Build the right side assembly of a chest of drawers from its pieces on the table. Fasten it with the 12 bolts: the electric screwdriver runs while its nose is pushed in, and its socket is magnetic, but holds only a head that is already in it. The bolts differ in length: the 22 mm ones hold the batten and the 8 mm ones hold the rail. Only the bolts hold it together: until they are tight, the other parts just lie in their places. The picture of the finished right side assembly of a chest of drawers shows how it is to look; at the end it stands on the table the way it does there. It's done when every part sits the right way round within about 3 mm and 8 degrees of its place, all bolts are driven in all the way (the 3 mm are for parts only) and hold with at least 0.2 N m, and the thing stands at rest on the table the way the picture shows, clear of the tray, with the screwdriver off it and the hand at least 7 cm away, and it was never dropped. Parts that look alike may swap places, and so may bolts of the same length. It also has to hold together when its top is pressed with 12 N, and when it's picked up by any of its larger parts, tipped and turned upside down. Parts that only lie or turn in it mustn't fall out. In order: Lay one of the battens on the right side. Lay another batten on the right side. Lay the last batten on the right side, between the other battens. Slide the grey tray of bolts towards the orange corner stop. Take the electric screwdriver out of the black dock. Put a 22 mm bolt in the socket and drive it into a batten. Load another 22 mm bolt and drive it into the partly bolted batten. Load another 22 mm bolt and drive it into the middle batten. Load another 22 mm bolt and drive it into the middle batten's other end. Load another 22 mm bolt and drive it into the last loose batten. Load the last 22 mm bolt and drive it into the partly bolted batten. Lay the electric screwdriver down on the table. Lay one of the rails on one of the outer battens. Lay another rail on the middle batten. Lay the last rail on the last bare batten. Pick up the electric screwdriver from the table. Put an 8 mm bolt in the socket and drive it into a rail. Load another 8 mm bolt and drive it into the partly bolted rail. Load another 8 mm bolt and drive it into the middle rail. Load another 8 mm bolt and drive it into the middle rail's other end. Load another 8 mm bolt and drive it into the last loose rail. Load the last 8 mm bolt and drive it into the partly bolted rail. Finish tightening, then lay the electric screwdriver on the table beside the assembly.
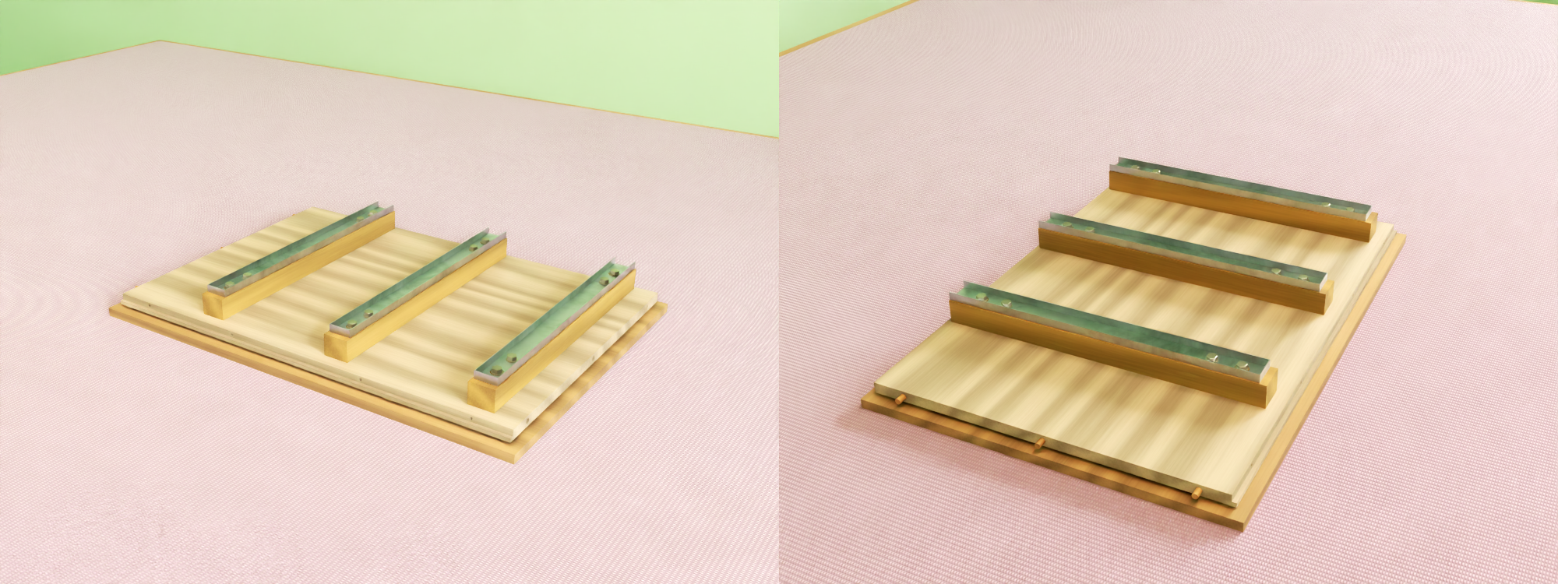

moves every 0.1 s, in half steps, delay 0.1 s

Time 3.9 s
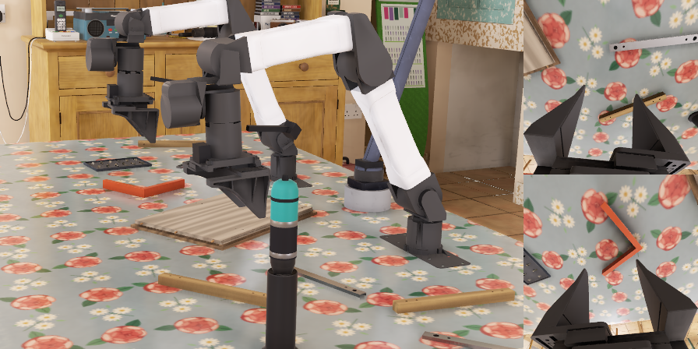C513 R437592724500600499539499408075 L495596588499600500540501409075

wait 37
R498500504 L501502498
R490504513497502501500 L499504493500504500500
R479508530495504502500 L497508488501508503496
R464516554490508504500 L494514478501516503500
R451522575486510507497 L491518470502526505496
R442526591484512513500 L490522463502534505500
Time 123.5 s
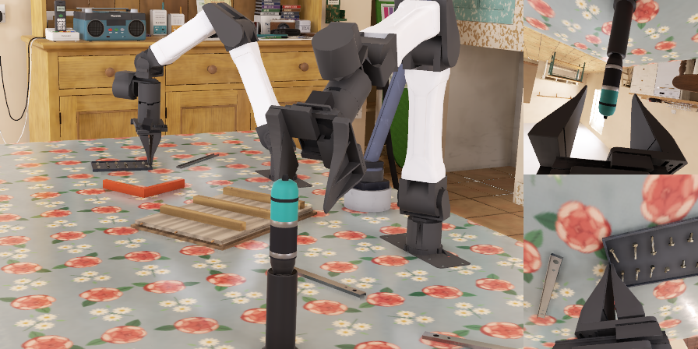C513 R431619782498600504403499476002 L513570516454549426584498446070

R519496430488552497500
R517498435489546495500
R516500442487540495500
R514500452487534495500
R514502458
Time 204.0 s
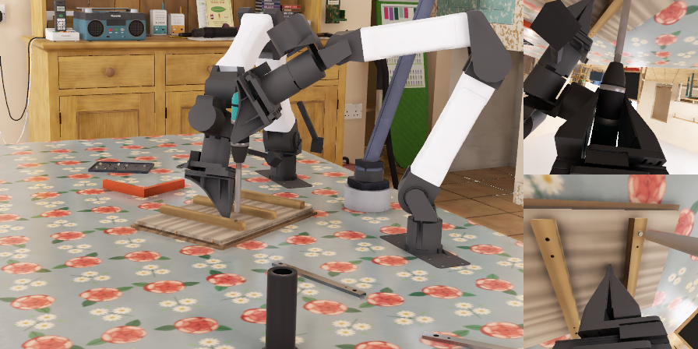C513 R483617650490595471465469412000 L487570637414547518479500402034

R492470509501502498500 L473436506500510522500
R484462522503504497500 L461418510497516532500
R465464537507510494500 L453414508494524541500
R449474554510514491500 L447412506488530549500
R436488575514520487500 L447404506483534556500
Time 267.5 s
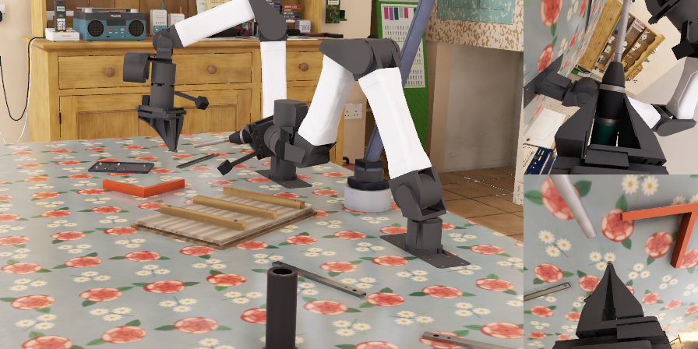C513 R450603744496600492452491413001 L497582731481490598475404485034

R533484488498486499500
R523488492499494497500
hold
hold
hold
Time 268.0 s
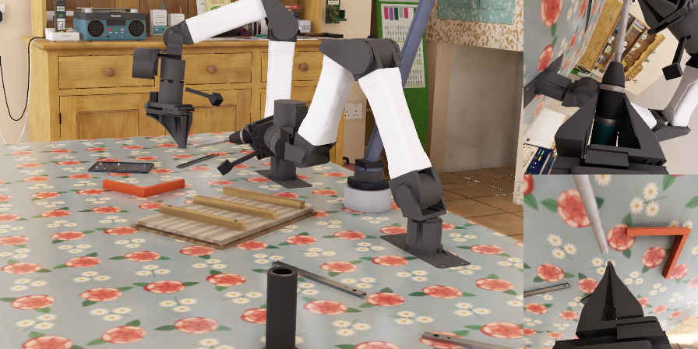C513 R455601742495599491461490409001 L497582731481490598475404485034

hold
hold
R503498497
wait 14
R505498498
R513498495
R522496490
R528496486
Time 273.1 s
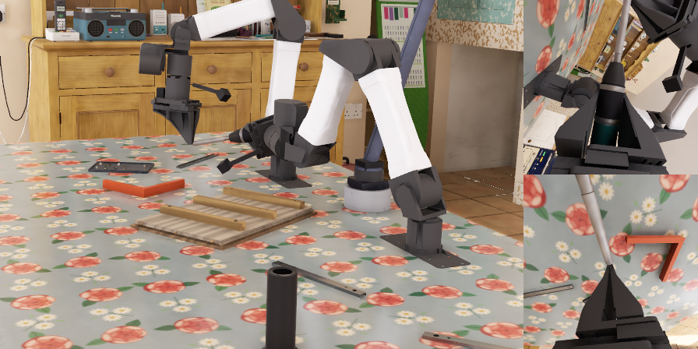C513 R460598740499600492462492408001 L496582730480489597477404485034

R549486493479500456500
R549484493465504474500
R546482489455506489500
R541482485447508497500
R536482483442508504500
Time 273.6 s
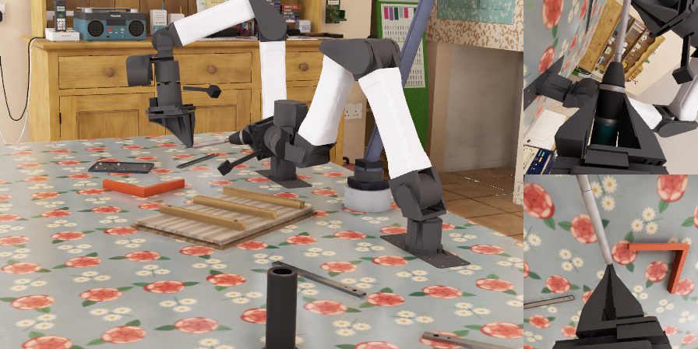C513 R460599740513598483458490410001 L496583730480490597476404485034

R531482478441508505500
R529480478442508508500 L476472485
R527480477449504507500
R527480477461502501500
hold
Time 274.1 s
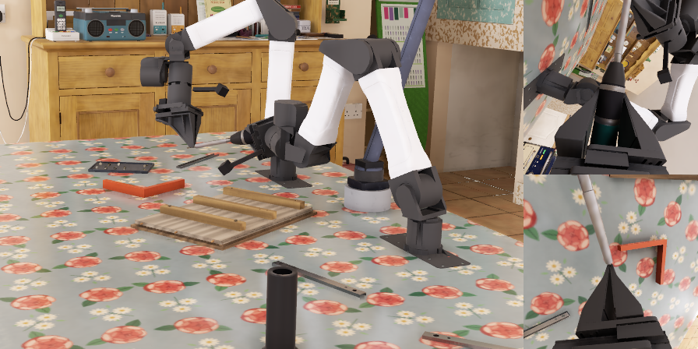C513 R461599740500590457454461420001 L496583731481490598476404486034

hold
hold
hold
hold
R530484485488498486500
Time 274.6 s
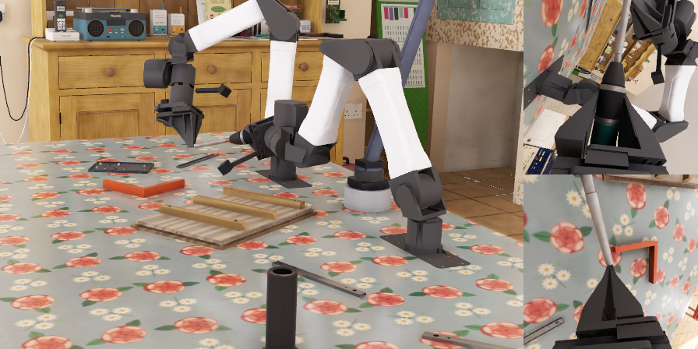C513 R460599740496587450456454423001 L496583730480490597476404485034

hold
R530484485
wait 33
R528484486 L479474487
R514492493494500493500 L491468492509492510500
R496498498499500502525 L502464496510498513500
R494500499500500504500 L503462497510500513500
R491500501 L503462497
hold
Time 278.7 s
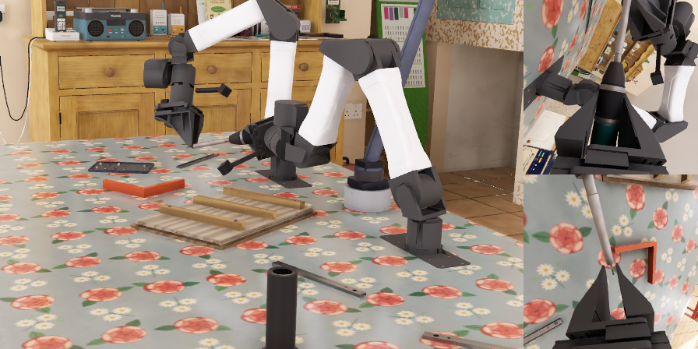C513 R460599739496586450456453423026 L496583730480490597476404485034

hold
R501494503500500500500 L500464496
R506486507501500498500 L498466495
R507470509504498500500
R508456512507496503500 L497466497
R511440509509494510500 L495462496509498508500
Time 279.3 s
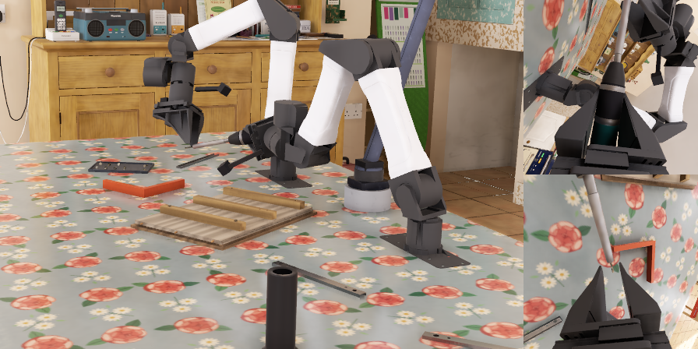C513 R459597740495586450457453423026 L496583730480490597476404485034

R514430502513492516500 L492458494511496505500
R518418493515490521500 L483454488510492496500
R521408487517490527500 L470452483511488485500
R527404483517490531500 L459450474511482474500
R533406484515492530500 L451454468510478467500
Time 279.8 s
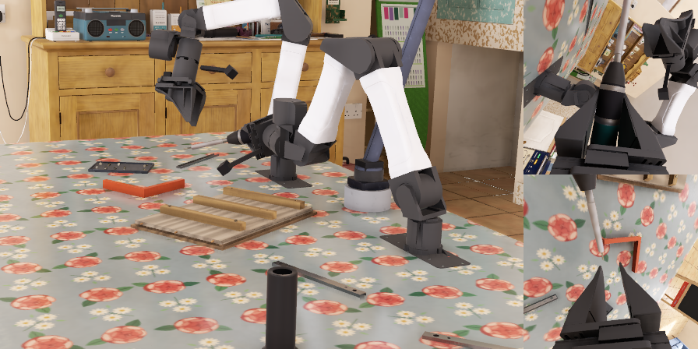C513 R459584739484588455468453418026 L494581729478491597473405484034

R540414482513494530500 L451458462510474461500
R543428481512494527500 L453462458510474456500
R535454474508496521500 L455466453511472455500
R525482463505496513500 L458466450511472453500
R511516448504498502500 L462462447511470453500
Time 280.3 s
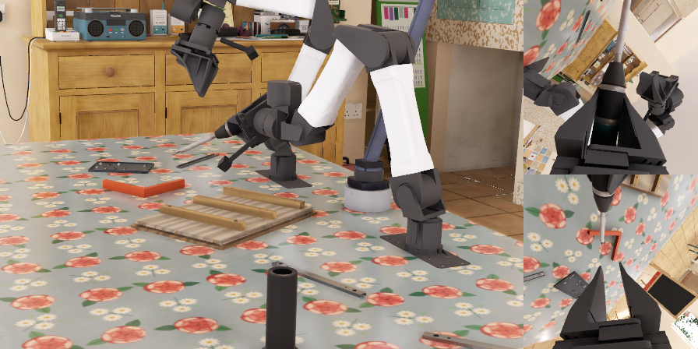C513 R465567734467585459486453413026 L486576723463495593454414477034

R500544433501500494500 L465456444513470453500
R493566423500502489500 L476446440515468454500
R493578419500504489500 L484438435517468455500
R498580417499504491500 L496434429520466454500
R502580414499504493500 L502434425520466454500
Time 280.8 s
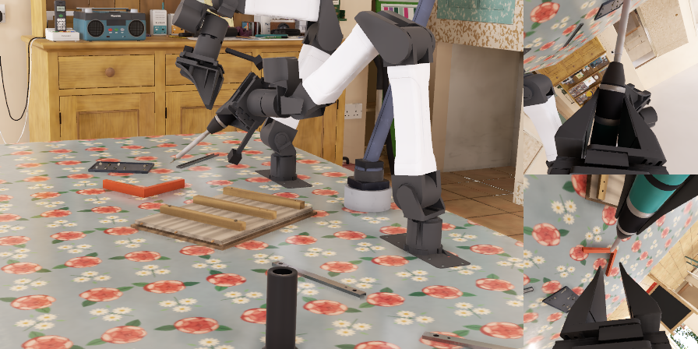C513 R470575722476588459490455411026 L481569713448503585437431464034

R507576416500506496500 L509436421520466454500
R514574417500506496497 L516442417520464454500
R517568418498510495507 L523446414521464457500
R521562415498514495494 L531452411521462457500
R525554406498520495500 L535464408521462457500
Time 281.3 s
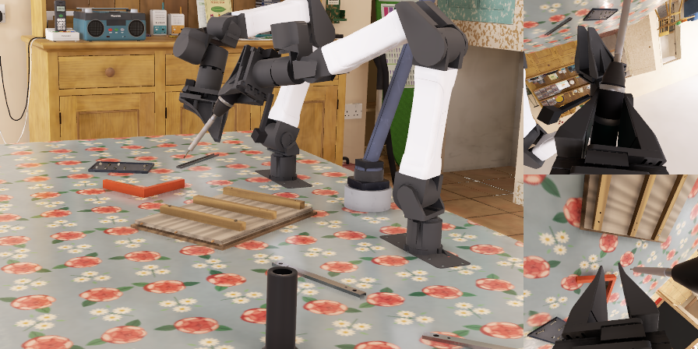C513 R476591708486590460490458410023 L483556699434510575431453445034

R528546394497526492489 L538476405519462456500
R526538387496532494500 L538494405517462455500
R528532384494536493496 L541510409513464453500
R534530384492538492500 L545520415513464453500
R540530386492540492500 L547526420513464453500
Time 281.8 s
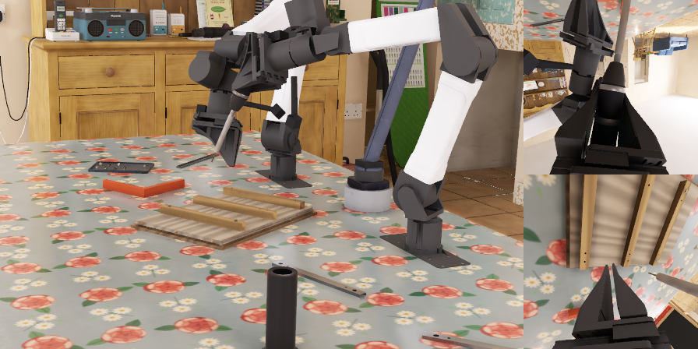C513 R485601691490592462482461410006 L490552682424523561435475428034

R542530392492540494500 L550526423512462455500
R541530398490538493493 L551526426513462460500
R533532416491534496500 L546528433510468465500
R526534435491530496500 L537534444509474473500
R513536453 L517532460
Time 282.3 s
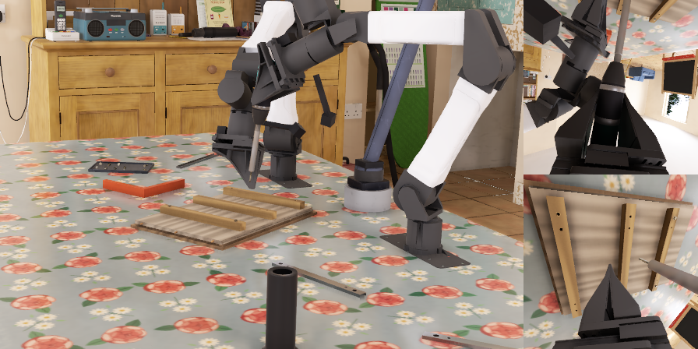C513 R496608674489592463466462414000 L499557668422541547447495416034

R505538472 L501526477508492497500
R497532481 L487512490
R495524487 L483498499
hold
L479470513
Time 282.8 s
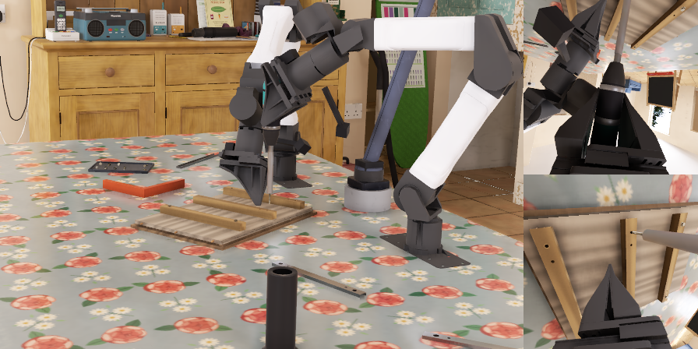C513 R499615669488592463458461418000 L502567661423550540453500412034

hold
hold
hold
hold
hold
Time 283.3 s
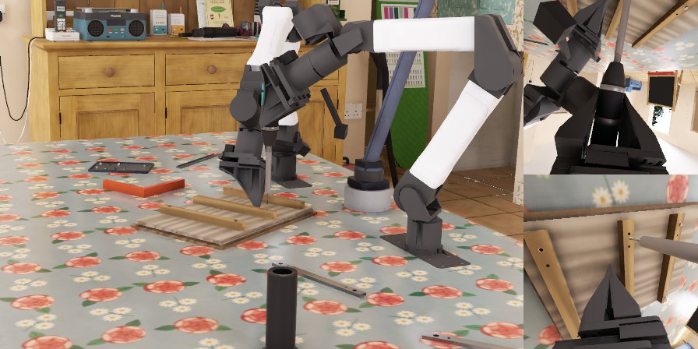C513 R498616668487591461458459419000 L501566661423549541453500412034

hold
hold
hold
hold
hold
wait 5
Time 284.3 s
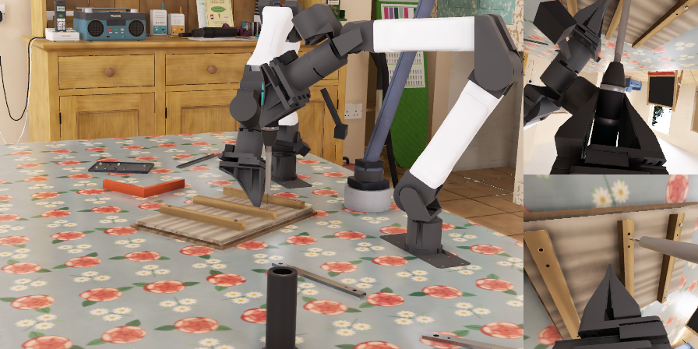C513 R498616668487591461458459419000 L501566661423549541453500412034

hold
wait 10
L485472509
L486476507
L487478505
L488480503
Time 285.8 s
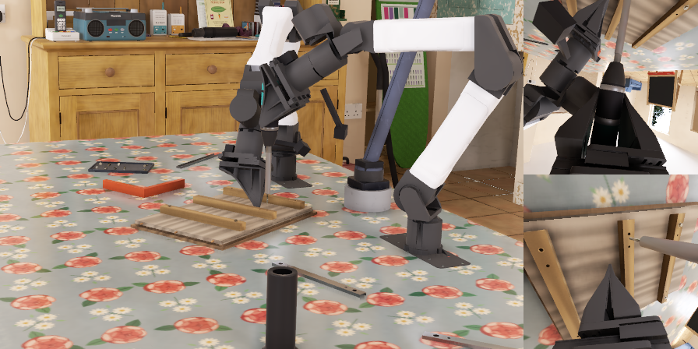C513 R498616668487591461458459419000 L501567661423549541453501412034

L486480503
hold
L484474506
L485472509
hold
hold
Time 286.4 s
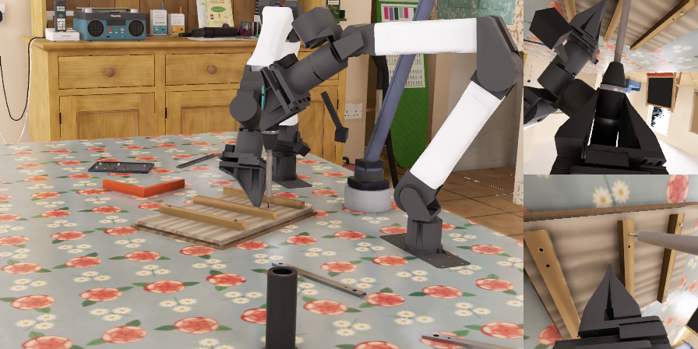C513 R498616668487591461458459419000 L501568660423549541453501412034

hold
hold
hold
hold
hold
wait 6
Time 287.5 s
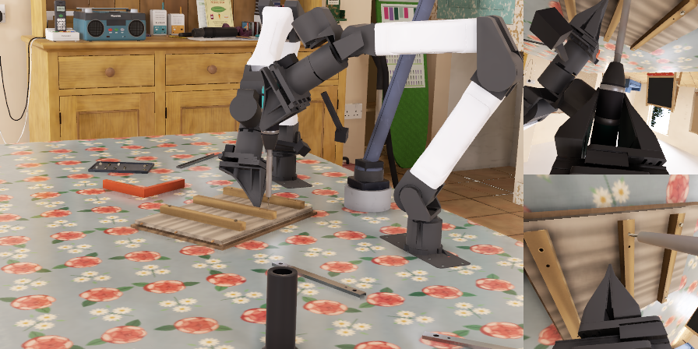C513 R498616668487591461458459419000 L502568660423549541453501412034

hold
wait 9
L484472506
L483474504
hold
hold
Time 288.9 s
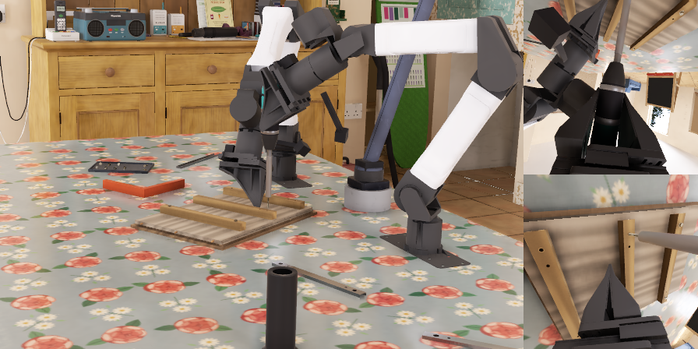C513 R498616668487591461458459419000 L501568659423549541453501411034

hold
hold
hold
hold
hold
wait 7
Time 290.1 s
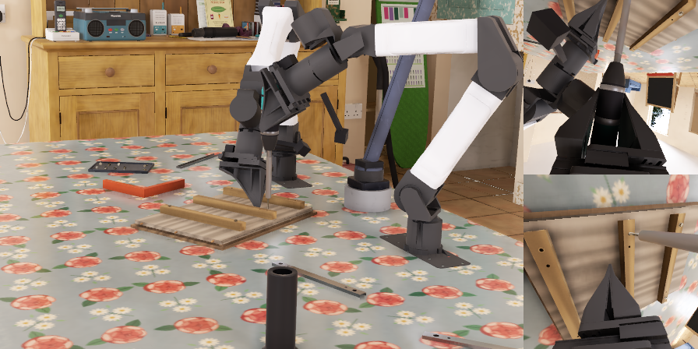C513 R498616668487591461458459419000 L501568659423549541453501412034

hold
hold
hold
hold
hold
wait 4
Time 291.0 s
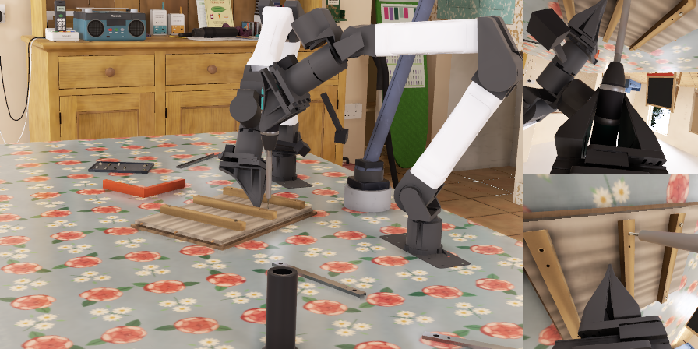C513 R498616668487591461458459419000 L501568659423549541453501412034

hold
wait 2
L483470510
L481470509
L481472509
L481476509
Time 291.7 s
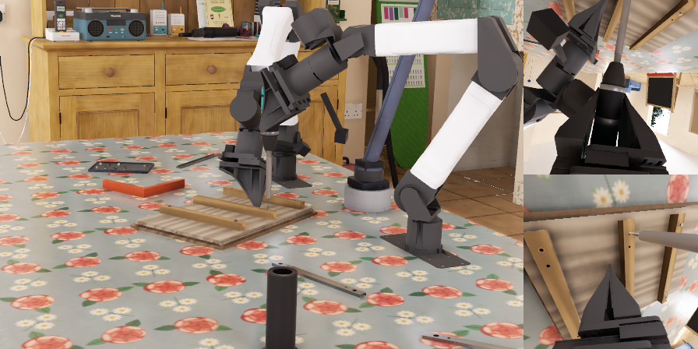C513 R498616668487591461458459419000 L501568659423549541453501412034

L483478510
L485482509
hold
L485478509
hold
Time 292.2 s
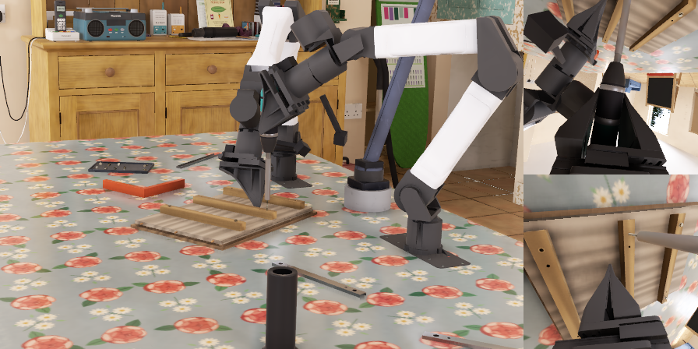C513 R498616668487591461458459419000 L501570659423549541453501412034

L485476509
hold
hold
hold
hold
hold
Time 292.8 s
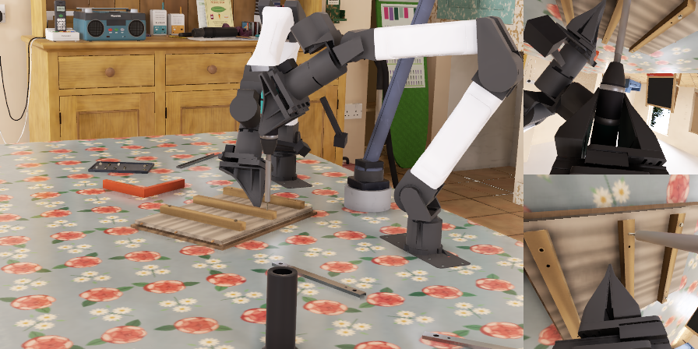C513 R498616668487591461458459419000 L501570659423549541453501412034

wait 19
R495500496 L485476509
L485480509
R495502496 L485484509
R496504498 L486488507505502513500
R496508505502502501500 L494500504501502507500
R497512512504502502500 L503514499498502499500
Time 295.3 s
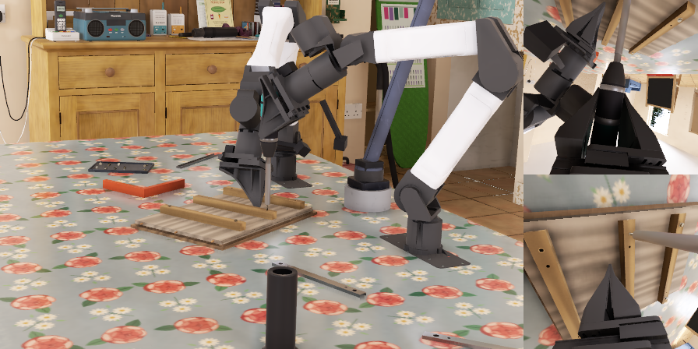C513 R498616668487591461458459419000 L501572659423549541453501412034

R499516517508502501500 L510528496494502493500
R499518517510502502500 L517540490492502488500
R498518519 L523548486489502485500
L527550483486502481500
L527550483
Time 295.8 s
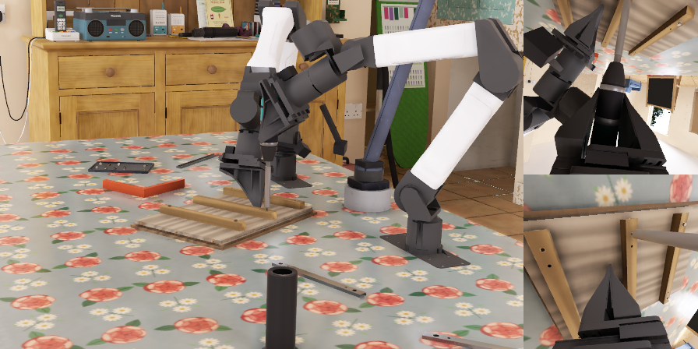C513 R498617669487591462458460419000 L501574659423549542453502412034

L527548483486502481500
L527548483
hold
hold
L526546485
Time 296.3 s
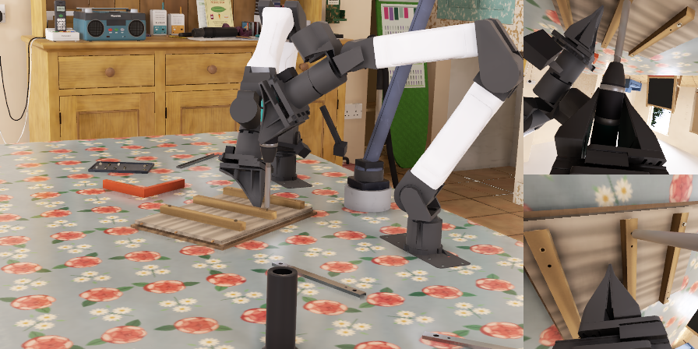C513 R498617669487591462458460419000 L502575659424549542453502412034

hold
hold
L525546482
hold
hold
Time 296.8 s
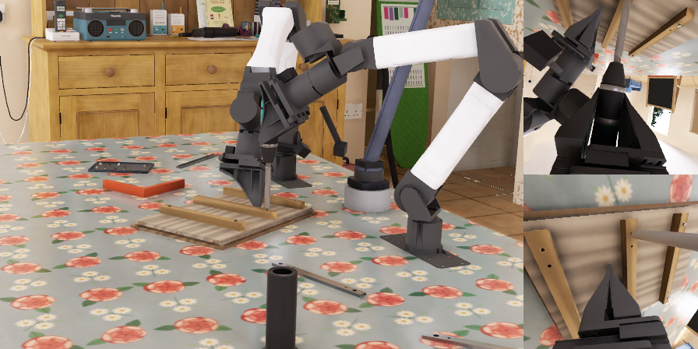C513 R498617669487591462458460419000 L502575659424549542453502412034

hold
L527546483
hold
hold
L527546483
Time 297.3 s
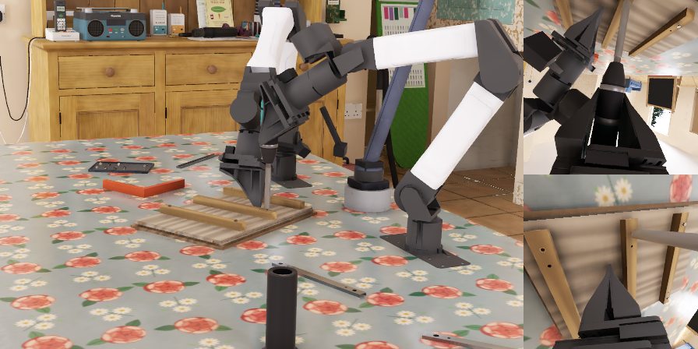C513 R498617669487591462458460419000 L502575659424549542453502412034

hold
hold
L527546483
L528546481
hold
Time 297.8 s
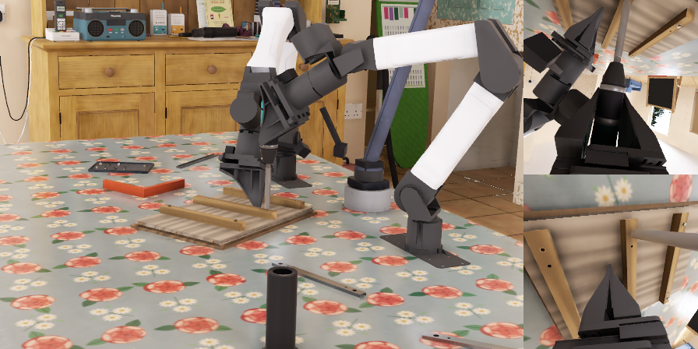C513 R498617669487591462458460419000 L502576659424549542453502412034

hold
L527548483
hold
hold
hold
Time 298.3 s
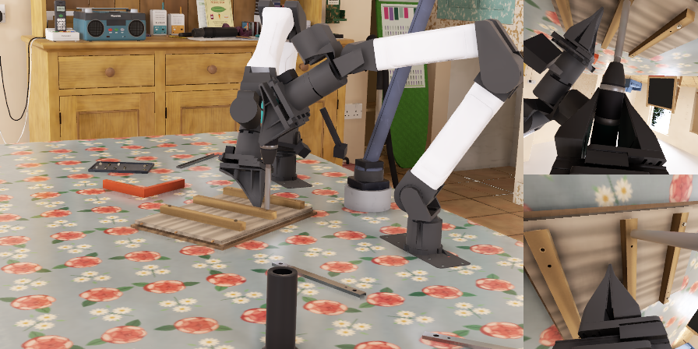C513 R498617669487591462458460419000 L502576659424549542453502412034

L527548483
hold
L525548482
hold
hold
